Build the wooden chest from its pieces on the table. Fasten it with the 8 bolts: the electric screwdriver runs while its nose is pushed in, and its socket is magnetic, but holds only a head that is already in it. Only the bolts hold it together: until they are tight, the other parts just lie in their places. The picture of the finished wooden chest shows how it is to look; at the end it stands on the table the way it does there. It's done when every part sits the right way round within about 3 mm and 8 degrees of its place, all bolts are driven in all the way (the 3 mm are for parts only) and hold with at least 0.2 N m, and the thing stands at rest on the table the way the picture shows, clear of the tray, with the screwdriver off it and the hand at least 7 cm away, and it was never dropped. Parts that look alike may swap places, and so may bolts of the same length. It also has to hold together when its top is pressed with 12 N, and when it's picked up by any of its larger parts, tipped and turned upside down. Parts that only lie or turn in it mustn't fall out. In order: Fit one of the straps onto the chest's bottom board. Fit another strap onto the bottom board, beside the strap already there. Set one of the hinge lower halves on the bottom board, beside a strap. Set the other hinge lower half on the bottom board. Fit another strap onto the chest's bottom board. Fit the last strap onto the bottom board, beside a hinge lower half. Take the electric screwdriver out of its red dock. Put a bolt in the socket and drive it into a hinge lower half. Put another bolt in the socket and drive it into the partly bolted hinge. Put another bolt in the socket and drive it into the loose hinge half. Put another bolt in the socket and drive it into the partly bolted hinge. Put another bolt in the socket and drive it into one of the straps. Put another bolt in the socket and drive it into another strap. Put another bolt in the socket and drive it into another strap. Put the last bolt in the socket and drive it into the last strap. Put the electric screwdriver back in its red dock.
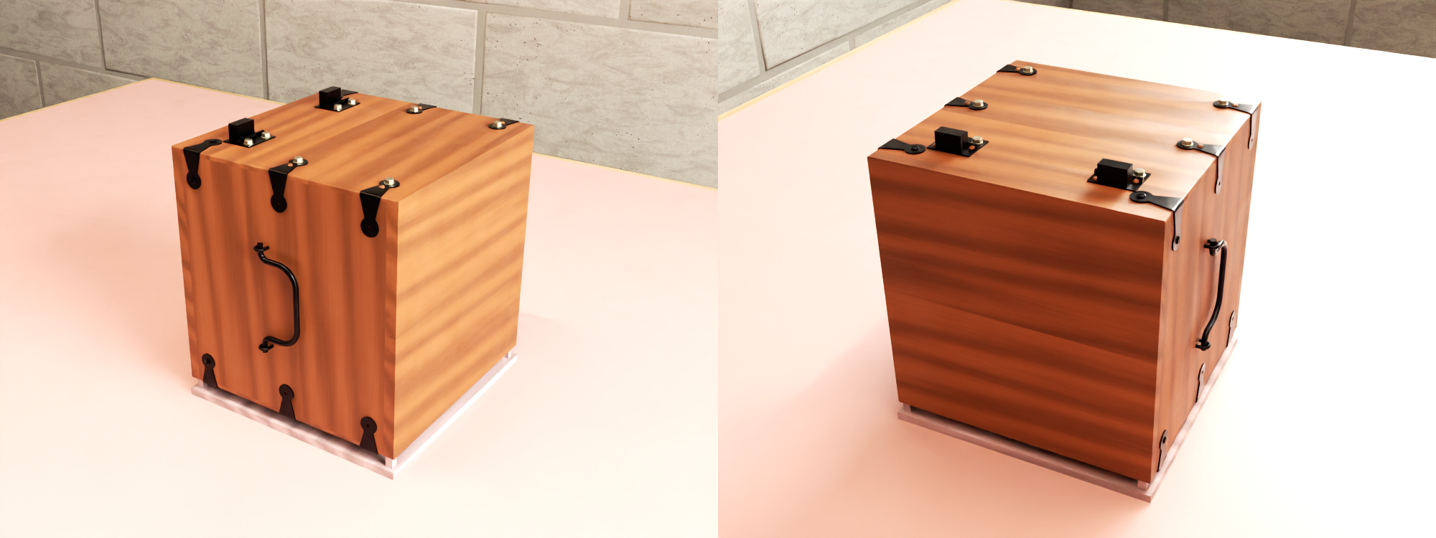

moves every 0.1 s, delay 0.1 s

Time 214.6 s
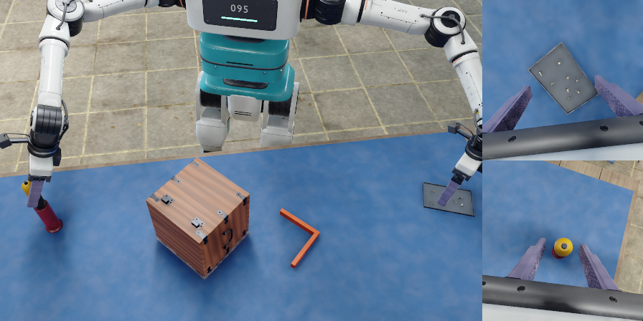C552 R362733406458590488469499595060e388653486 L657764432498600499567502574120e636666496

R496509499
R497506499
R499504499
hold
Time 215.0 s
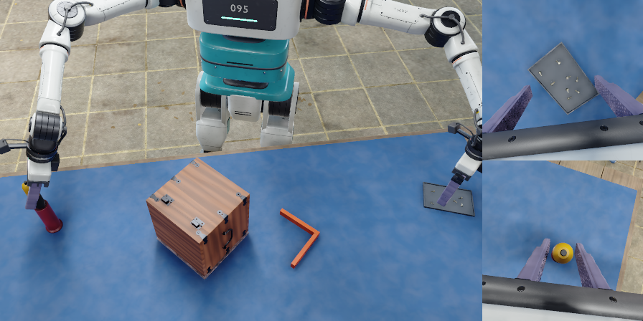C552 R360737405458590487470499595048e388656486 L657764432498600499567502574120e636666496

hold
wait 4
R499500500500500500460
R499500500500500500460
R500500500500500500460
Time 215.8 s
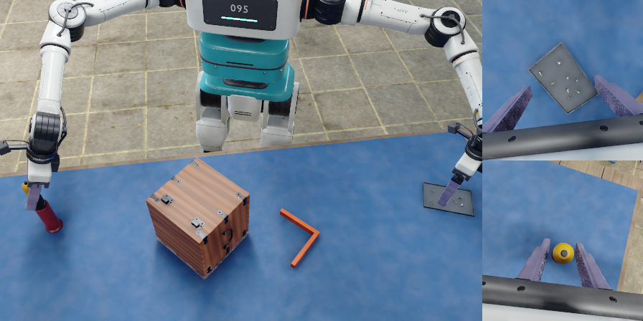C552 R360738405458590487469499595048e388656486 L657764432498600499567502574120e636666496

R500500500500500500460
R500500501501500500470
hold
hold
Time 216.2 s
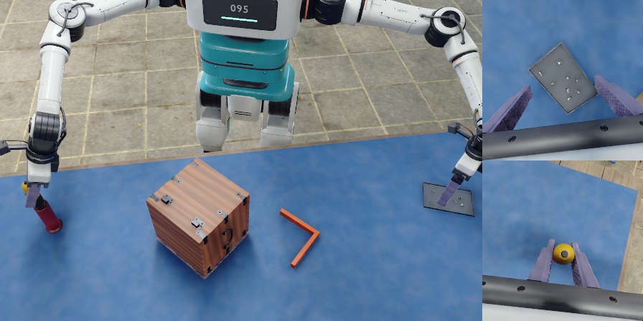C552 R359737405458590487469499595029e388656485 L657764432498600499567502574120e636666496

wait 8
R500499501
R501496501
R501492501
R500486500 L500500500
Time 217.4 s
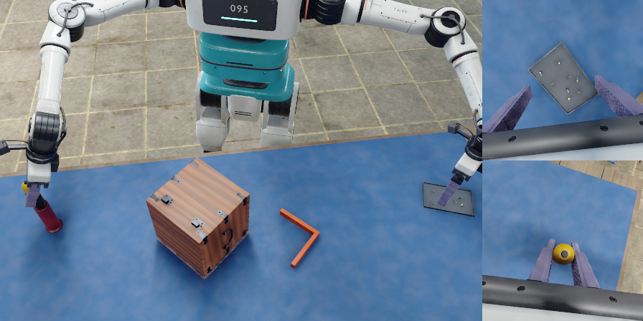C552 R360737405458590488469498595029e388656485 L657764432498600499567502574120e636666496

R500477499
R500470499
R500467500
R500467500
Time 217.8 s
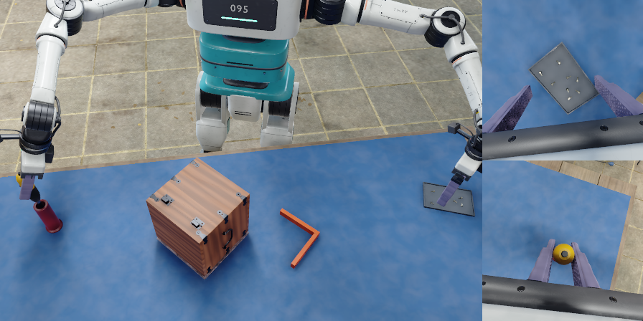C552 R360726405458590488469498595029e388652487 L657764432498600499567502574120e636666496

R500467500
R500467499
R501471499
R501477499
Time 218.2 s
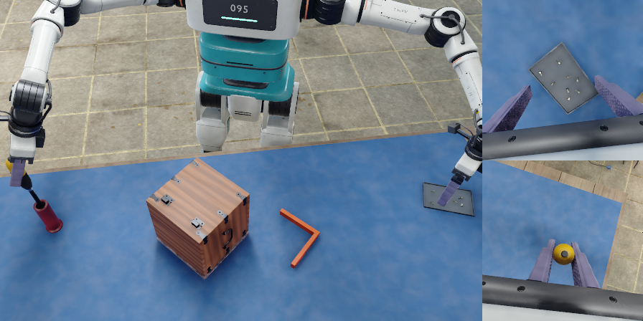C552 R360712405458590488469498595029e388646488 L657764432498600499567502574120e636666496

R500485500
R500491500
R500496500
R500498500
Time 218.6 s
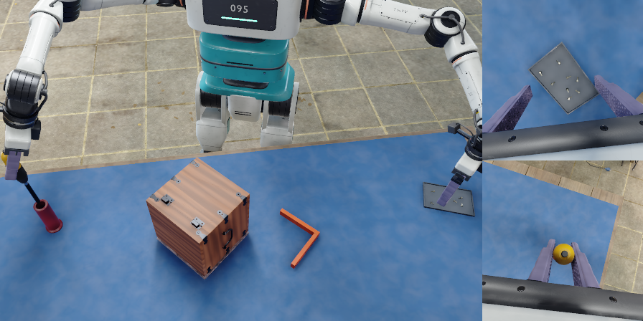C552 R360706405458590488469498595029e389643488 L657764432498600499567502574120e636666496

hold
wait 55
L500500500500500500460
R500497500 L500500500500496500460
R500494500 L500500500500491500460
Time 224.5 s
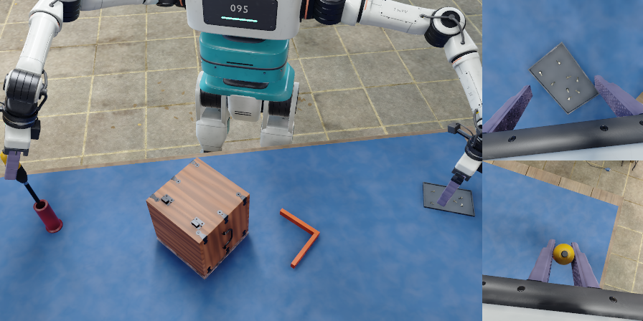C552 R359706404458590488469498595029e389643488 L657764432498600499566502575120e636666496

R501488501 L500501499500481500500
R502481501 L499502499500469500460
R512475503500498500500 L499502499500462500460
R528472506500496500500 L499502498500460500460
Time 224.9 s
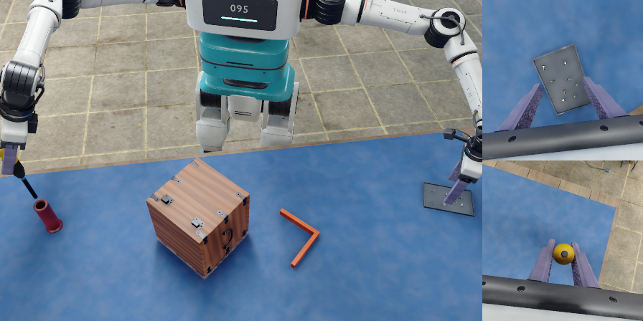C552 R360700405458590488469498595029e389641489 L656765431499600499535501594080e635666496

R539473509500496500500 L499503498500459500460
R544478510500495499500 L499503498500458500460
R547483510501495499500e503484507 L499502498499458500476
R547486511501495499500 L499502499499458500500
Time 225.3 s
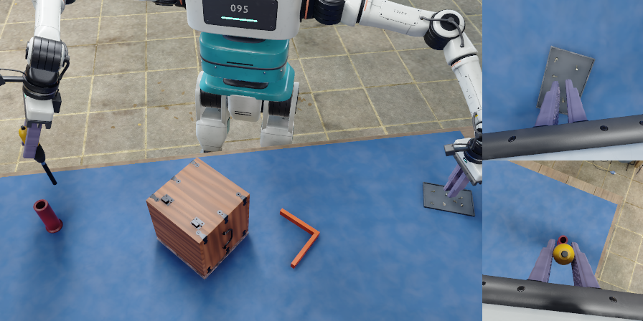C552 R378690409459590484462499592029e388634493 L656766429500600499472501596007e635667495

R547488511501494500500 L499503500500458500500
R548489511500494499500 L498504498500459500500
R548490511500495499500 L498504498500459500500
R548491510501495499500 L499504498500458500500
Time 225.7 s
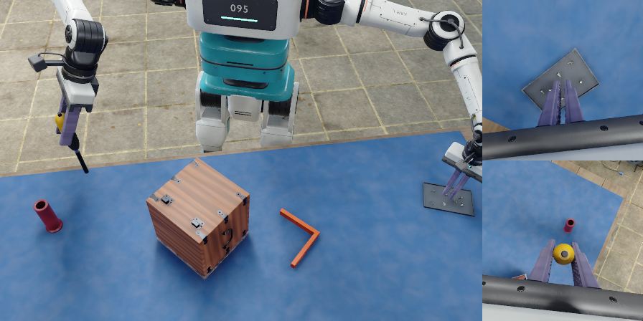C552 R399684414461590481454499589029e390629494 L656767428501600499420501560007e635667494

R548492510501494500500e514488495 L499506499500467500500
R548492510500494500500 L499508500500481500500
R548491510500494499500 L500507500500491500500
R547492509500494499500 L500504500
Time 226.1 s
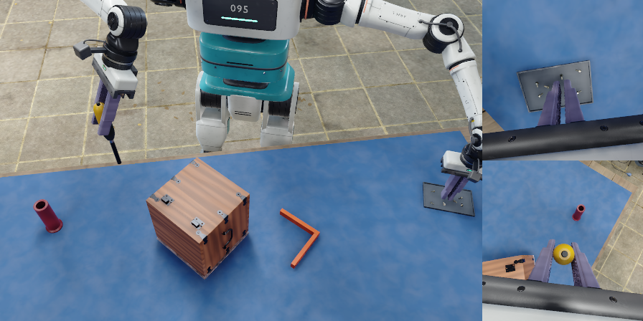C552 R420681418463590478446499584029e396624492 L656770427501600500403501522007e634668493

R547492509500494500500e521488492 L500502500
R549493510500494500500 L500501500
R550493510500494500500
R549493510500494500500
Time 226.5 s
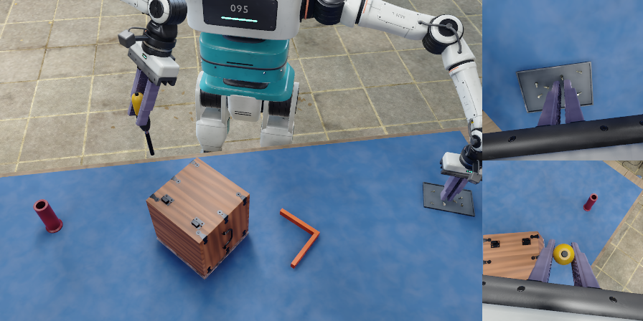C552 R442678423465590474438499579029e405619488 L656771427501600500402501521007e634669492

R548494510500494500500
R548497510500494500500e530491493
R548499510500494500500
R548499510500494499500
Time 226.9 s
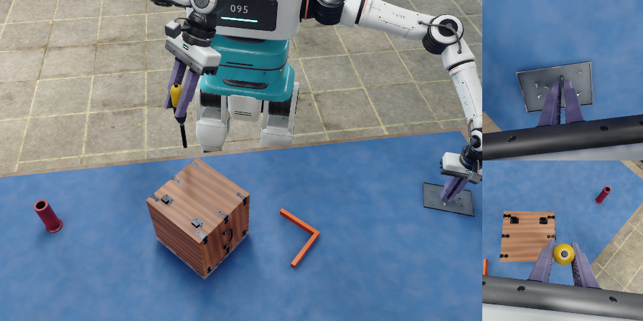C552 R463676427467590471432498573029e418615484 L656771427501600500402501521007e634669492

R542501509500495499500
R534504509500496500500
R523506506499497500500
R514506503
